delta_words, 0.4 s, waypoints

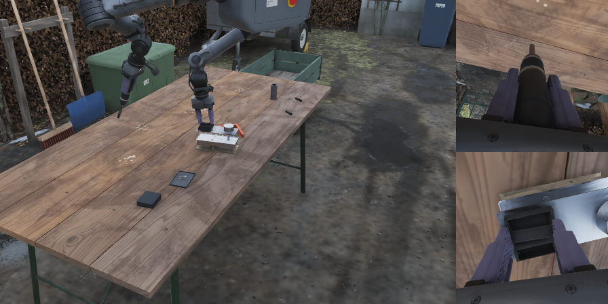R -101 842 1834, 13 99 -3, 96 -13 -25, 48. L -417 622 1680, -39 91 16, -37 0 -93, 33. Base. Camera 975, 0 48 88, 100 0 0

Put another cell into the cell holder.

R left 2 down 2 tipaway 1 tipleft 2 close 10 L up 1 tipaway 0 close 33 B500500500
